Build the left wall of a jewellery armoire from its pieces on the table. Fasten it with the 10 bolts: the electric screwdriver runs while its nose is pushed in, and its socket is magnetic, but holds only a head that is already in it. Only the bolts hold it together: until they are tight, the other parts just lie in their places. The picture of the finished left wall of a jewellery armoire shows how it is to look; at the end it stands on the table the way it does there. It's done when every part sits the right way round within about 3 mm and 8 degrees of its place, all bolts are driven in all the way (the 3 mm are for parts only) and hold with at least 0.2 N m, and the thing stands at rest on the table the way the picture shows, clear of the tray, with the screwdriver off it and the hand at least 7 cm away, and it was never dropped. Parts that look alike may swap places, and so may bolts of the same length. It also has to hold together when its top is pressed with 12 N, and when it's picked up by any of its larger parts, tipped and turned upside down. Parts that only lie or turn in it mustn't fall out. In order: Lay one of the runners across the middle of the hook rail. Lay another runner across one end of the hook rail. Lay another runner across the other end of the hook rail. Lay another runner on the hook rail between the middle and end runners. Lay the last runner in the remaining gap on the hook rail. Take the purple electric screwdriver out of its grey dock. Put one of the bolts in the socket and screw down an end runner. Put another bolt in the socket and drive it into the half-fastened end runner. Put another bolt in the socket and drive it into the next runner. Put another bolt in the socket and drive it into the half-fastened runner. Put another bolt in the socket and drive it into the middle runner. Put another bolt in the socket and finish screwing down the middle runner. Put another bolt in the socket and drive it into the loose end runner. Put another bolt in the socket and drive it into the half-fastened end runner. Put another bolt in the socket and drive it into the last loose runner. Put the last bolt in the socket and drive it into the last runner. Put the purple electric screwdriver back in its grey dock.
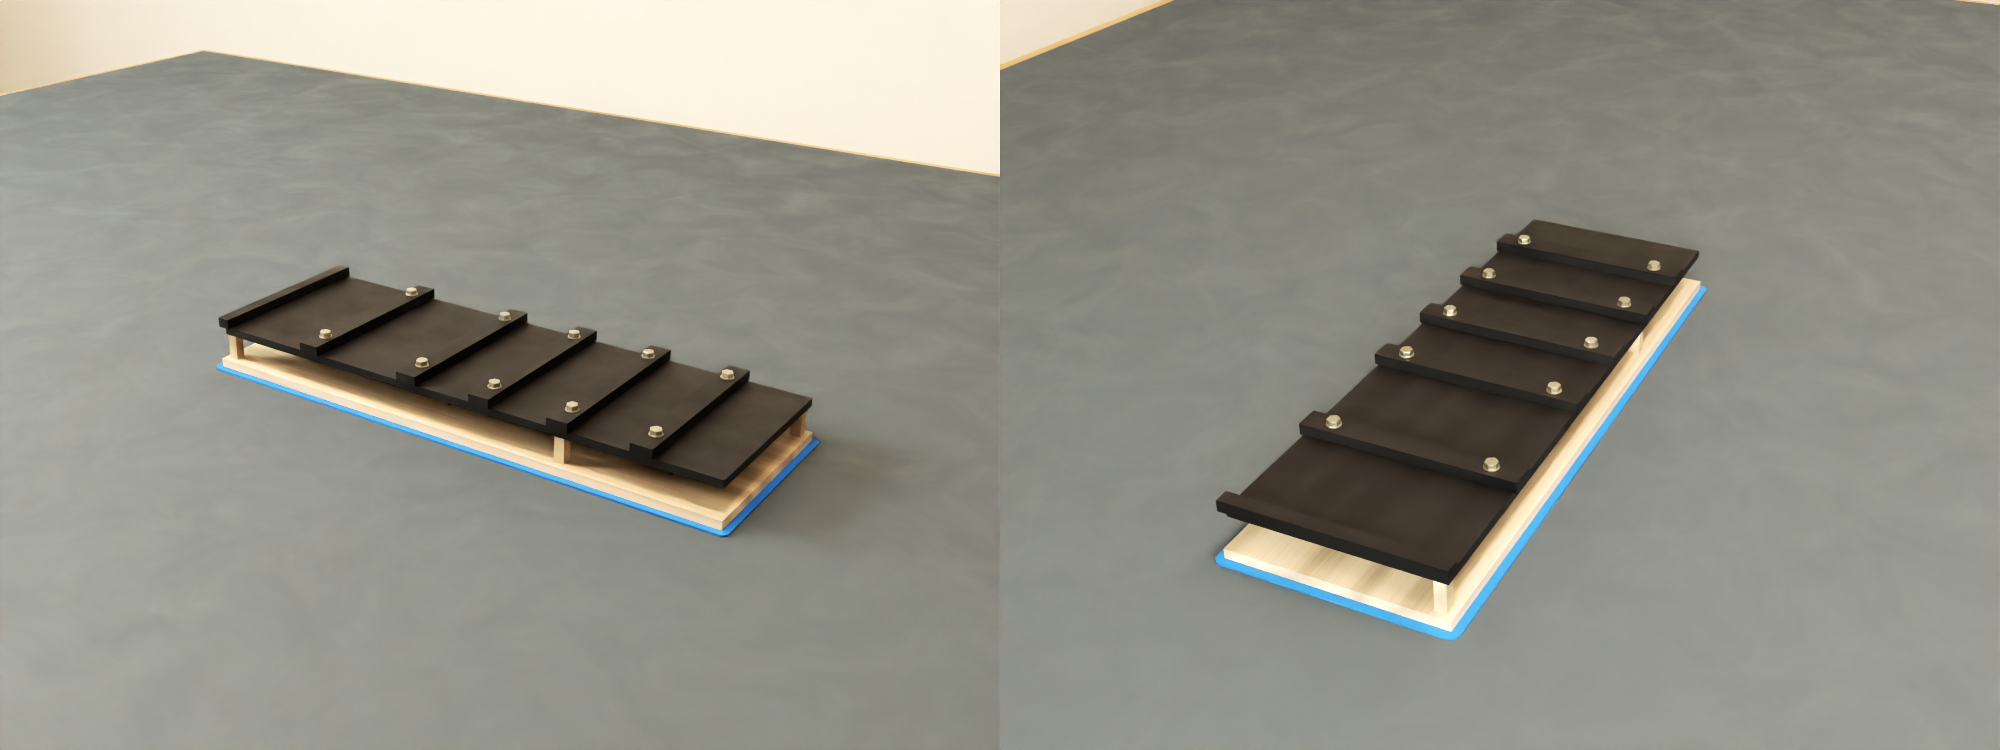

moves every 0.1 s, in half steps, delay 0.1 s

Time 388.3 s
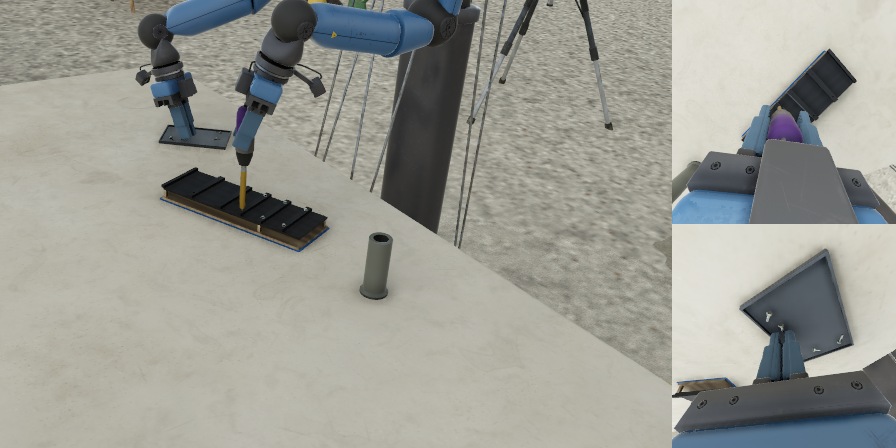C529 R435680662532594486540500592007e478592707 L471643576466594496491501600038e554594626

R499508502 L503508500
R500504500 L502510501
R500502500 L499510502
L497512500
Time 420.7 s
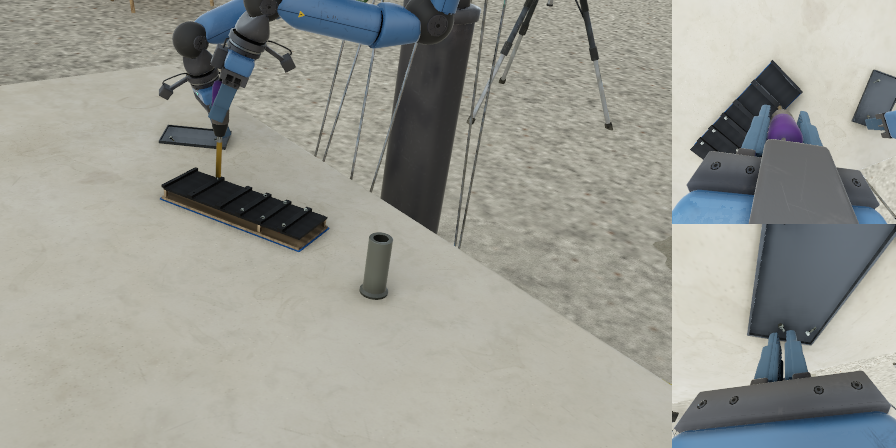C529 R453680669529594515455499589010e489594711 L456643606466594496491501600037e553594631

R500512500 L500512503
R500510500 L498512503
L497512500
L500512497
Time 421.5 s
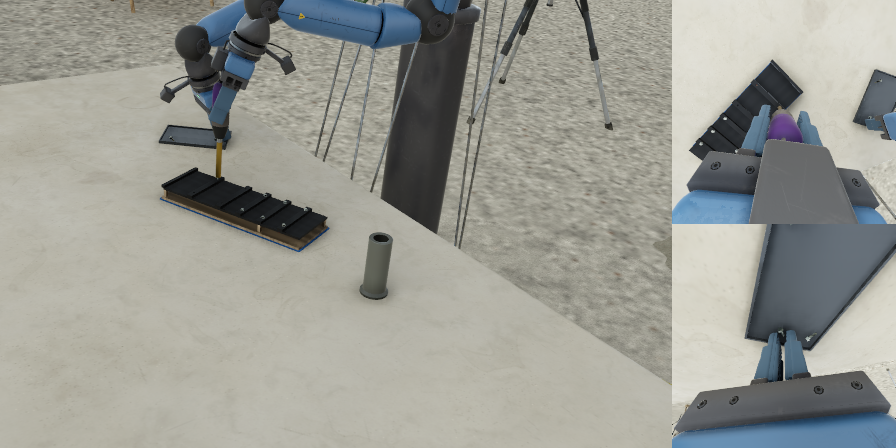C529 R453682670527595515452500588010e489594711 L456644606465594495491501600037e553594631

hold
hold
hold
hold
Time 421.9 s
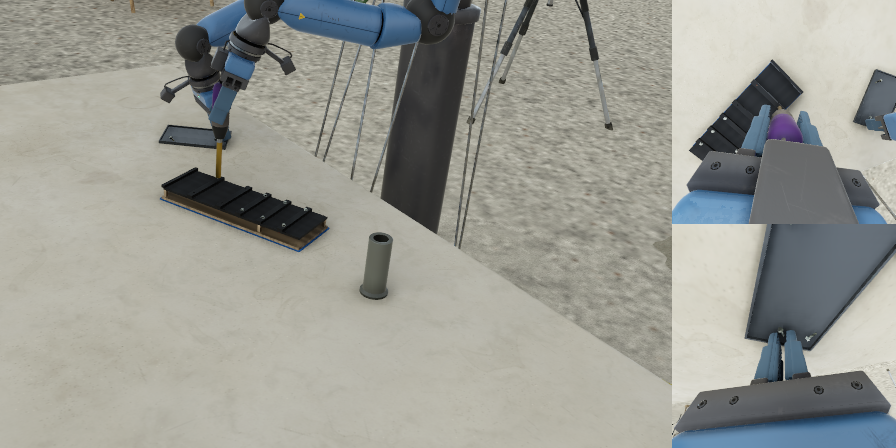C529 R453682670527595515452500588010e489594711 L456644606465594495491501600037e553594631

hold
hold
hold
hold
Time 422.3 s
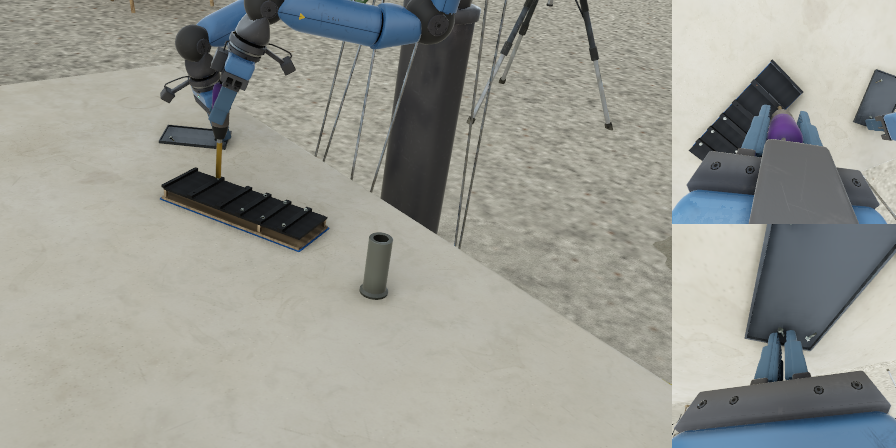C529 R453682670527595515452500588010e489594711 L456644606465594495491501600037e553594631

hold
hold
hold
R498504499500500500490
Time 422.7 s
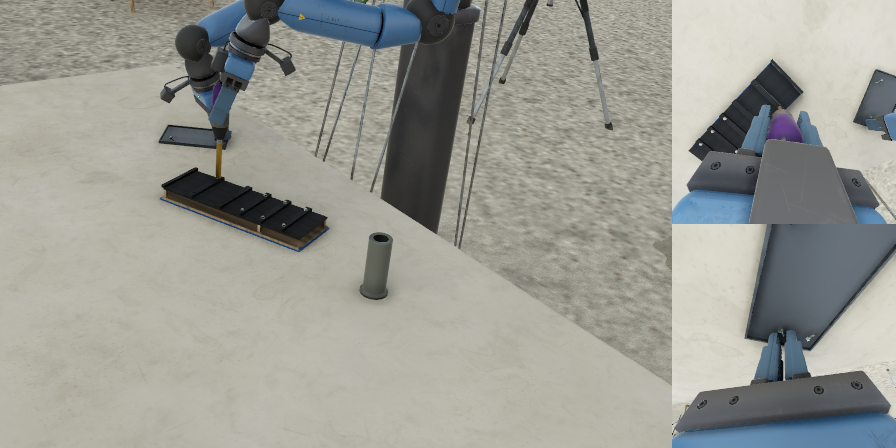C529 R453682670527595515452500588010e489594711 L456644606465594495491501600037e553594631

hold
hold
hold
R499500502
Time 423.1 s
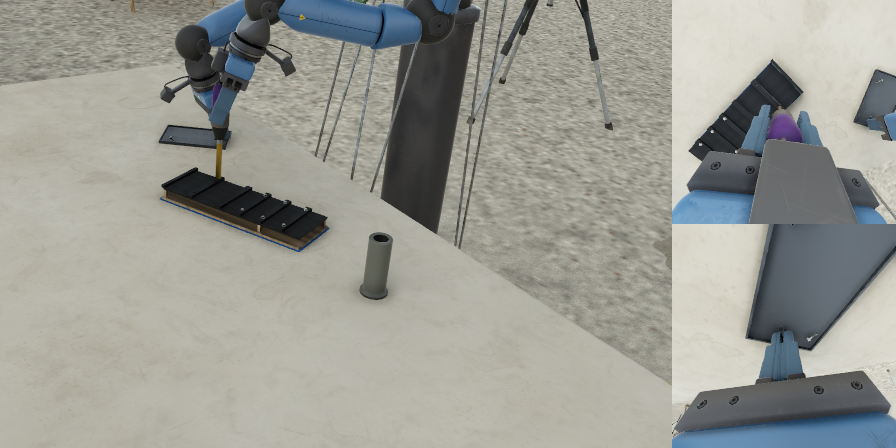C529 R453682669527595515451500587001e489594711 L456645606465594495491501600037e553594631

R500480500501504498500
R500460500501512498500
R501464493500536500500
R505480486500562500500
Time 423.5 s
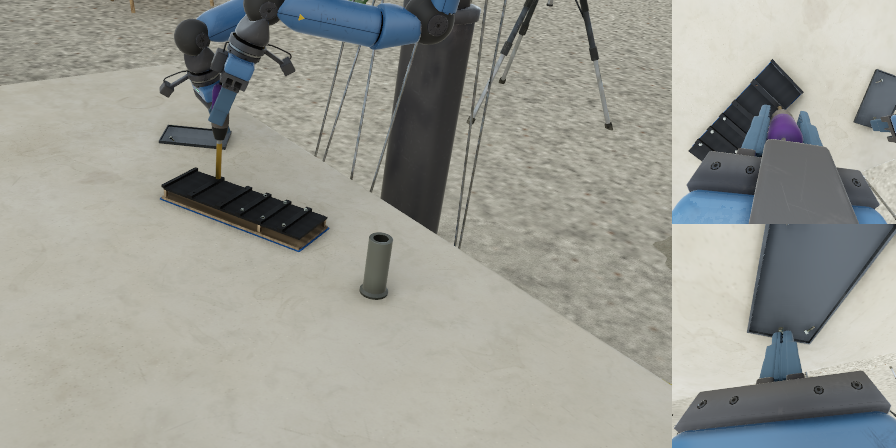C529 R453677670528595515455500589002e490594713 L456645606466594496491501600037e553594631

R505490484500572500500
R503496482500574500500
R501498483500576500500
R498498483500576500500
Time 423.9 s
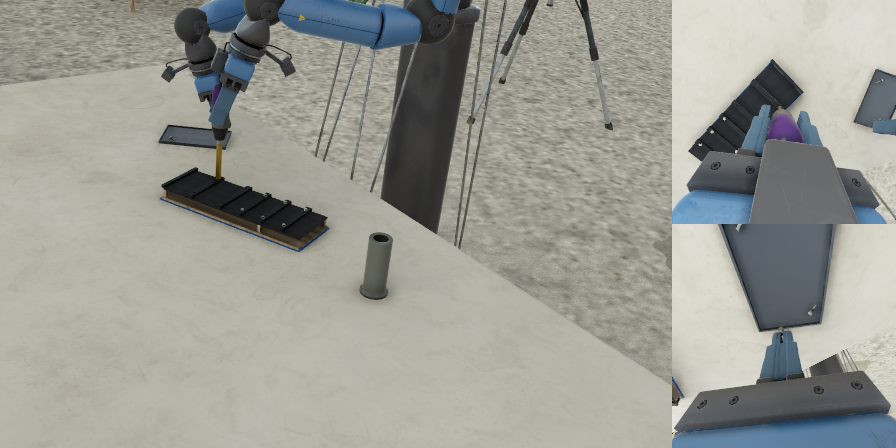C529 R454674666531595499505500600002e494595716 L456645606465594495491501600037e553594631

R499500484500574500500
R501500486500574500500
R501498486500576500500
R498498486500576500500
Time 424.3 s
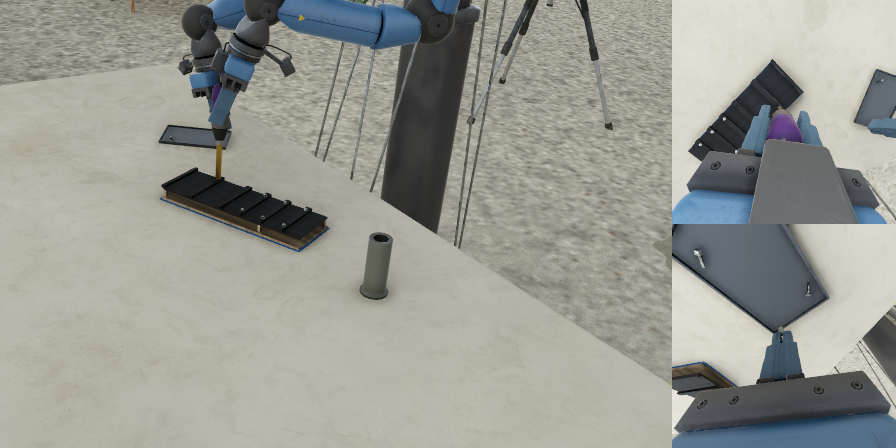C529 R454674663526595482558500581002e499595720 L456645606465594495491501600037e553594631

R498500486500574500500
R498502486499574502500 L502508501501502498500
R497500488499576502500
R499500489498576499500
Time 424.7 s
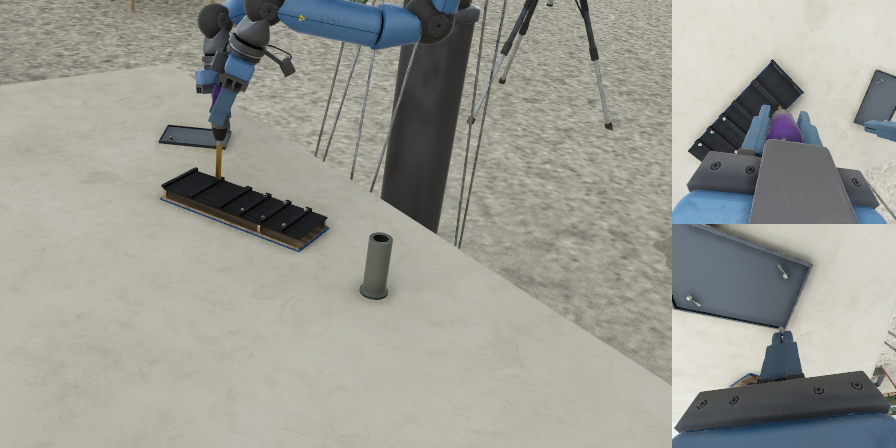C529 R454674660511595471593501537002e505594726 L456645606465594496491501600037e553594631

R499498489498574499500
R497498490500574500500
R498498493500576500500
R499498492500576500500
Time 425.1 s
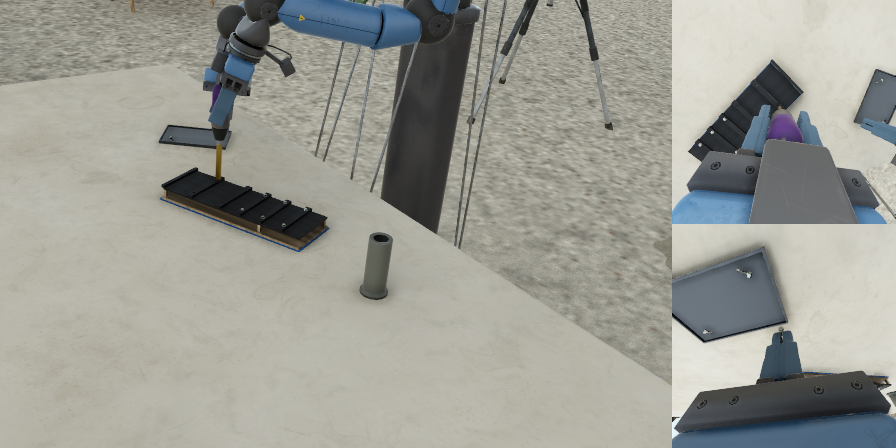C529 R454673658493595469598501481002e509593732 L456645606465594496491501600037e553594631

R497498490500576500500
R498498493498576499500
R498498493498576499500
R498500493501576498500
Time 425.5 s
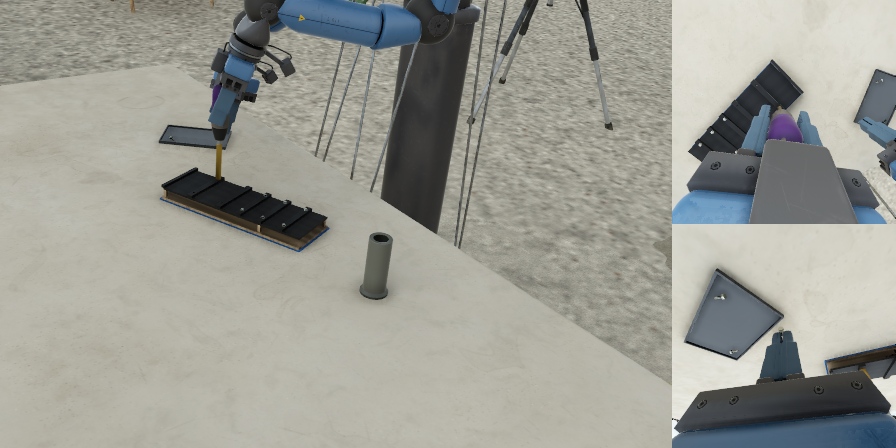C529 R453673656477595477572501431002e506593734 L456645606465594496491501600037e553594631

R499500494501576496500
R505498494502574491500
R507498491504574485500
R511498486503572480500
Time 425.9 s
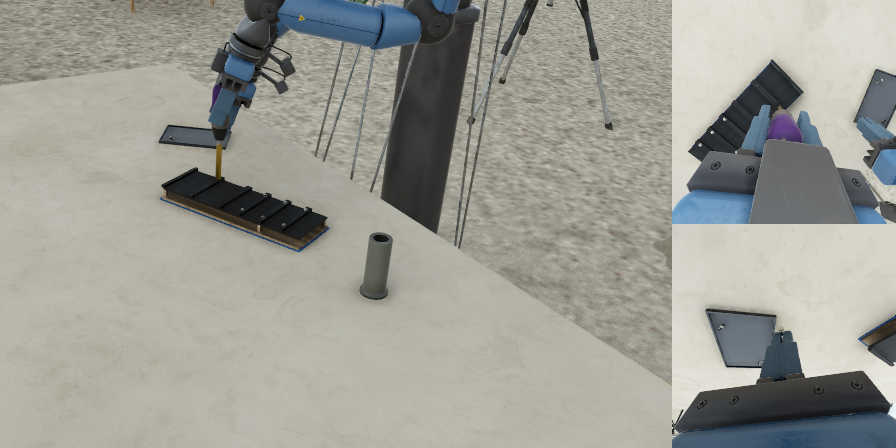C529 R454673655471595493523500403002e501594729 L456645606465594496491501600037e553594631

R516496479498570470500
R520496475493566464500
R522496469486560459500
R522494462481556455500
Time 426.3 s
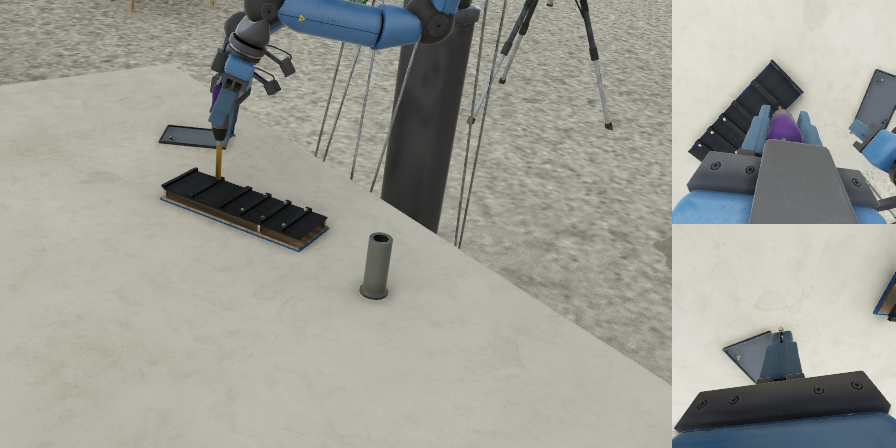C529 R457672650491600502470499404002e497595719 L456645606465594496491501600037e553594631

R523492457474550452500
R521492456465544450500
R520490452458538453500
R519486449453536453500
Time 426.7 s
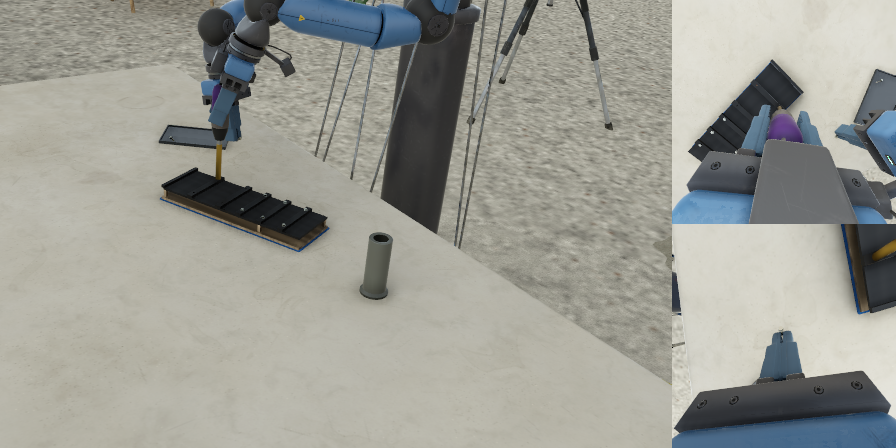C529 R462671642524595481436500423002e494595715 L456645606465594496491501600037e553594631

R519484449449534455500
R518484448448532460500
R520486442450530466500
R522490439457526474500
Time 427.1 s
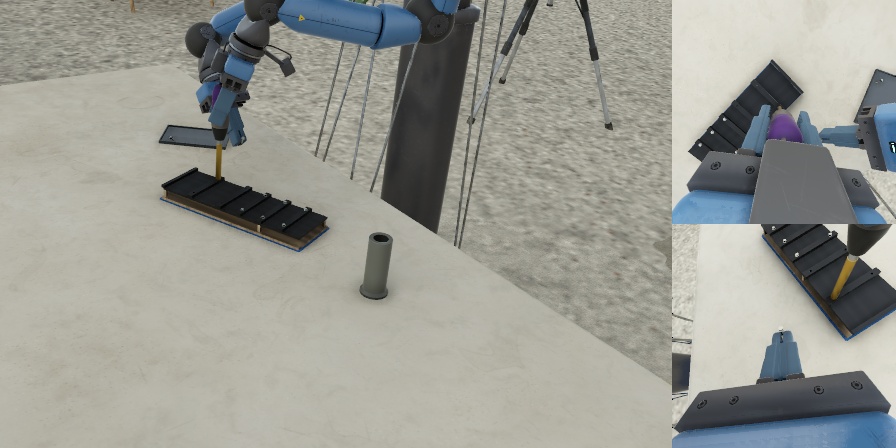C529 R466668630542569441419500442002e494595716 L456645606465594496491501600037e553594631

R524496446474516485500
R524500456489508494500
R517502475496502499500
hold
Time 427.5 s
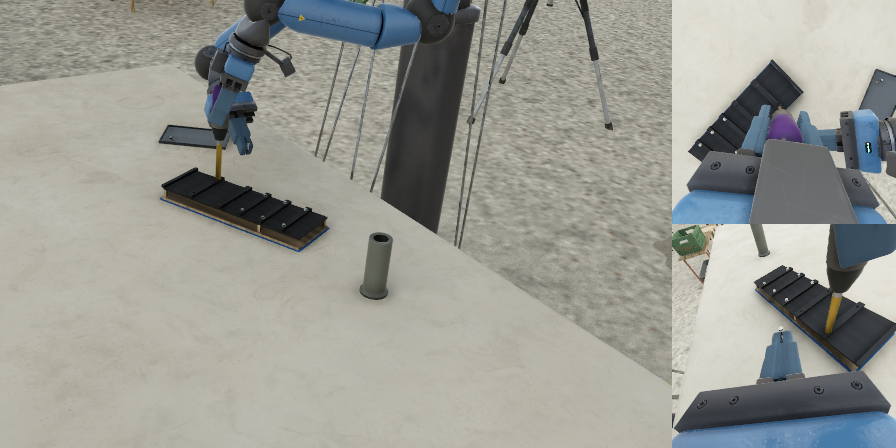C529 R471666619541549423411501454002e492595714 L456645606465594496491501600037e553594631

R500500500
hold
hold
L502510501
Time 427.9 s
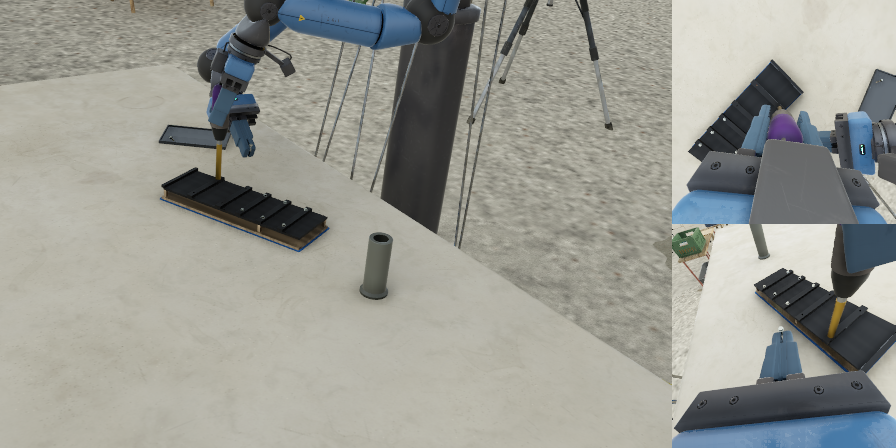C529 R472666618541548422411500454002e492595713 L456645606465594496491501600037e553594631

L502514501
L502516501
hold
L502518501
L502516501
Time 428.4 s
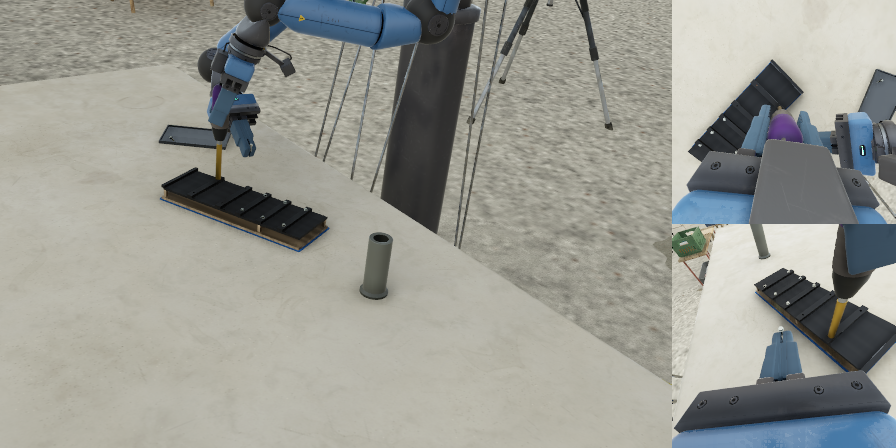C529 R472666618541548422412500453002e492595713 L456645606465594496491501600037e553594631

L502492501
L500460500
L500456500
L500472500
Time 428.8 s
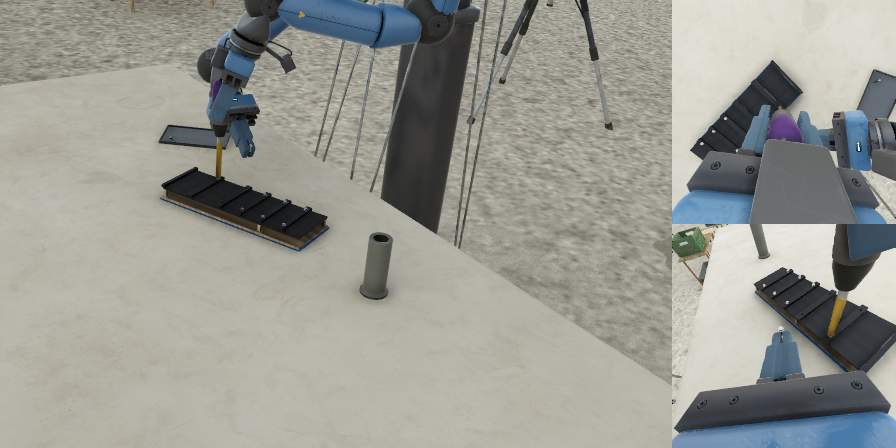C529 R472667618541548422412500453002e492595713 L456642606466594496491501600037e553594631

hold
hold
hold
hold
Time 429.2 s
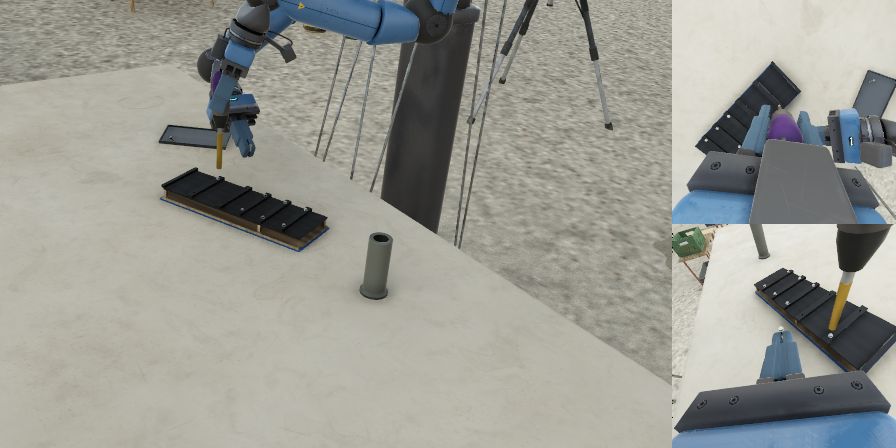C529 R472666618541548422412500453002e492595713 L456638606466594496491501600037e552594630

hold
hold
hold
R502498497 L503492502500496500500
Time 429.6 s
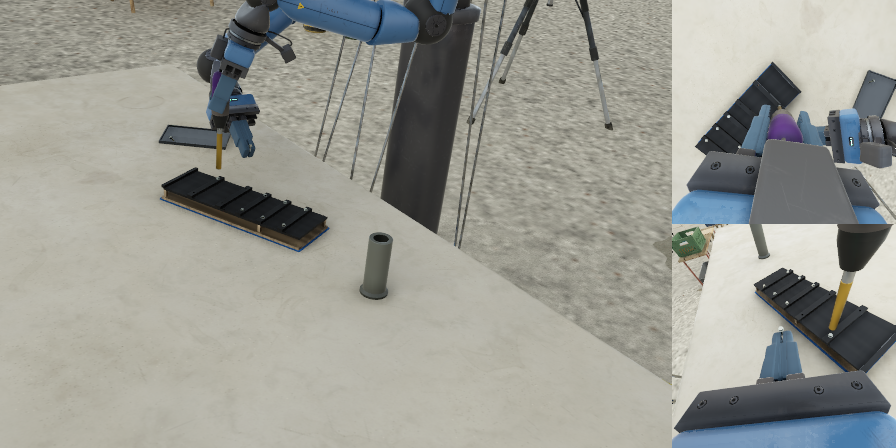C529 R472667618541548422412500453002e492595713 L456639606466594496491501600037e552594630

R508500483 L510478503500484500500
R511500473 L520462503500470500500
R513500470 L530446503500458500500
R514500475 L539442505500454500500
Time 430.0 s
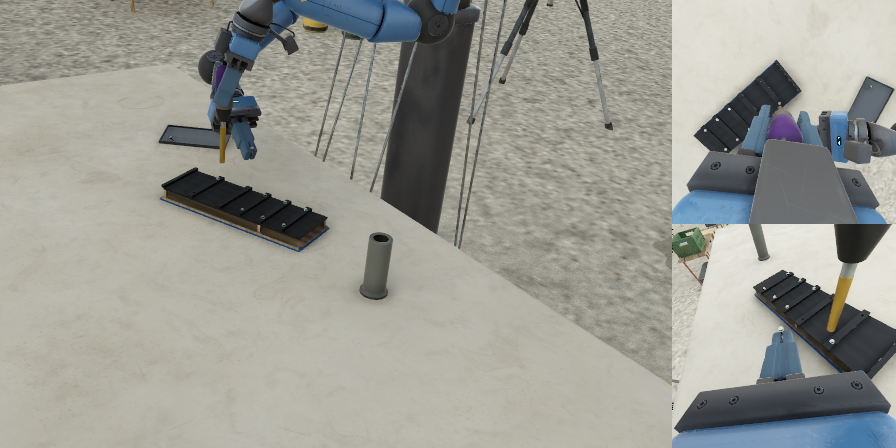C529 R473667614541548422412500453002e491594712 L458634606466594492479501598037e554594631

R508500486 L548458510500466500500
L551478512500480500500
L547494511
L535500510
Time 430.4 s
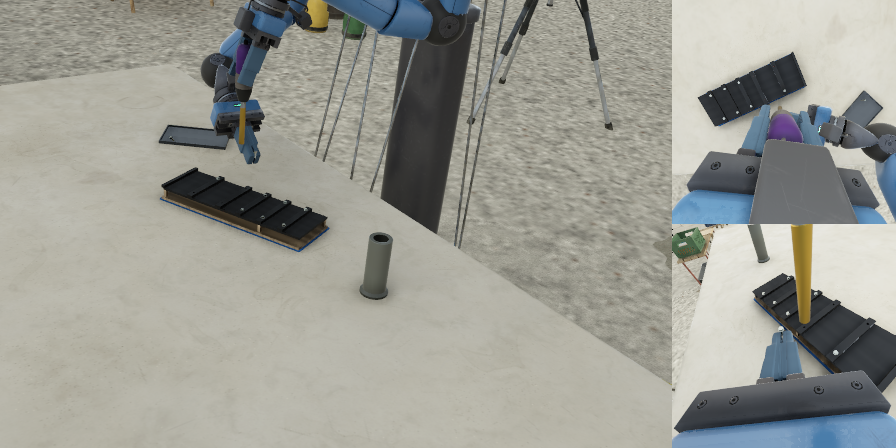C529 R475667611541548422412500453002e490594710 L468625608469594484455500589037e561595633

L519500505
hold
hold
hold
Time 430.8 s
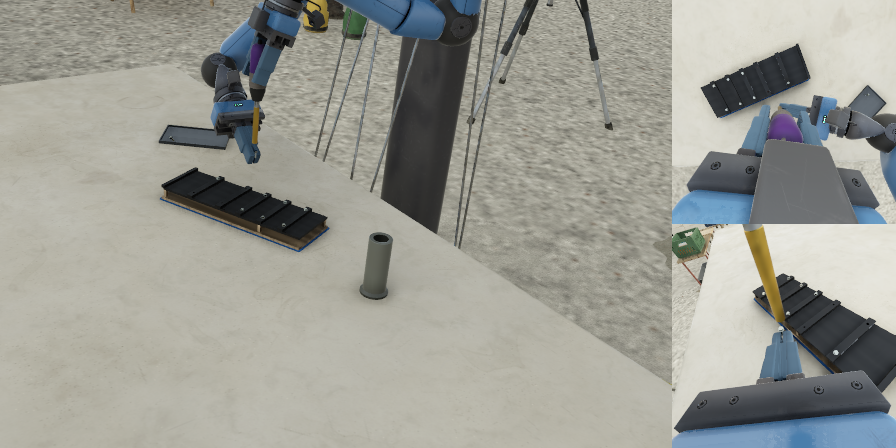C529 R475667611541548422412500453002e490594710 L473625609469594484454500589037e565595634

hold
hold
hold
hold
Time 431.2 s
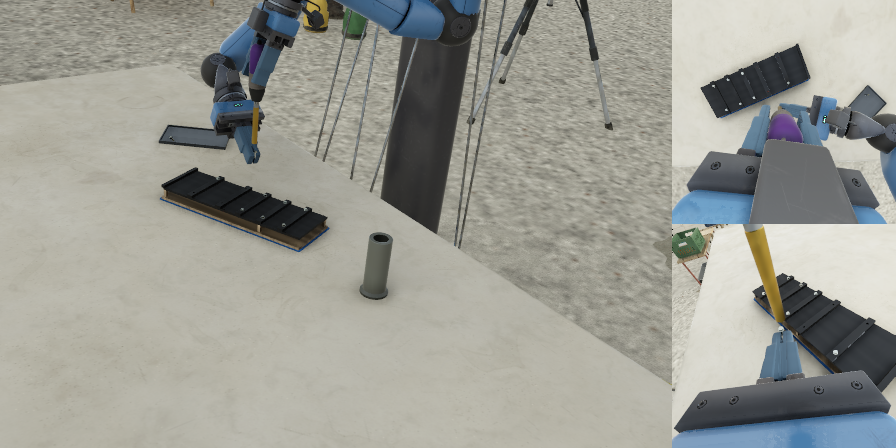C529 R475667611541548422412500453002e490594710 L473625609469594484454500589037e565595634

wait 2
L500502500
L503508502
L505512504
L503514502
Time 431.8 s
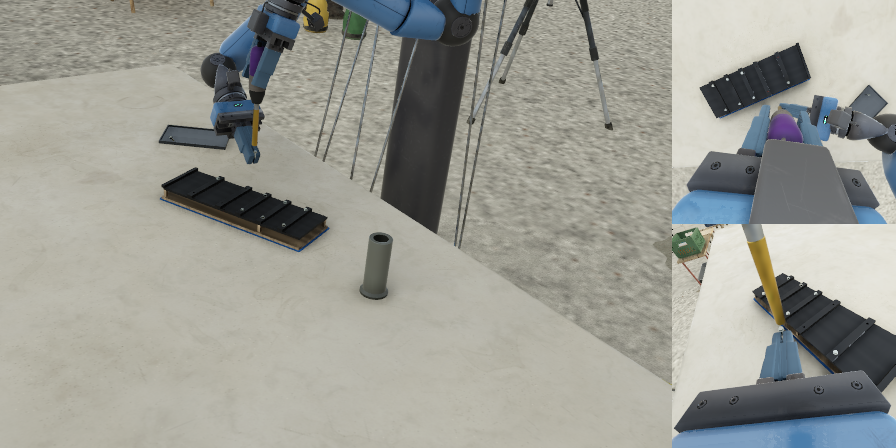C529 R475667611541548422412500453002e490594710 L473627609469594484454500589037e566595634

R500498500 L502512501
L502508501
L502504501
L502502501
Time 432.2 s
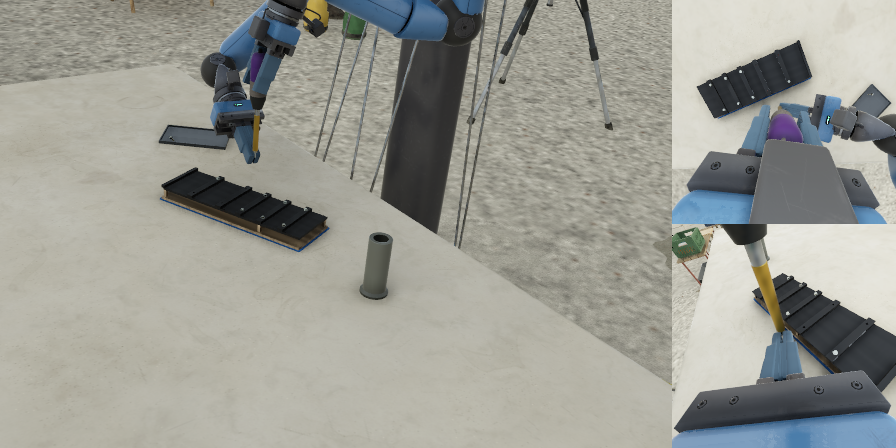C529 R475667611541548422412500453002e490594710 L473629609469594484454500589037e567595634

hold
L503500500
L503498500
L501498498
L498500499
